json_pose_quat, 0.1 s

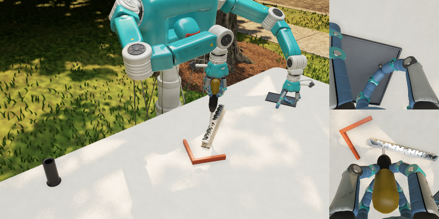R 417 -146 223, -1 2 -100, 7 100 2, 26, tips 0 -19 123, 21 0 123, 0 21 123, -19 0 123. L 486 373 8, 5 -1 -100, 99 -15 5, 0, tips 0 5 111, 87 0 116, 0 -6 111, -83 0 118. Base. Camera 1002 -911 734, -64 56 -53, 66 75 0
{"right": {"position": [0.417, -0.146, 0.223], "rotation": [0.004, -0.037, -0.999, -0.010], "gripper": 0.026, "thumb": [0.000, -0.019, 0.123], "index": [0.021, 0.000, 0.123], "middle": [0.000, 0.021, 0.123], "ring": [-0.019, 0.000, 0.123]}, "left": {"position": [0.486, 0.373, 0.008], "rotation": [0.021, 0.759, 0.650, 0.018], "gripper": 0.000, "thumb": [0.000, 0.005, 0.111], "index": [0.087, 0.000, 0.116], "middle": [0.000, -0.006, 0.111], "ring": [-0.083, 0.000, 0.118]}, "base": [0.000, 0.000, 0.000]}

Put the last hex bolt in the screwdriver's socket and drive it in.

{"right": {"position": [0.417, -0.146, 0.225], "gripper": 0.011, "thumb": [0.000, 0.005, 0.109], "index": [-0.012, -0.006, 0.101], "middle": [0.001, -0.012, 0.100], "ring": [0.013, -0.006, 0.101]}, "left": {"position": [0.486, 0.373, 0.019], "thumb": [0.000, 0.001, 0.109], "index": [0.083, 0.000, 0.118], "middle": [0.000, 0.001, 0.107], "ring": [-0.081, 0.000, 0.119]}}
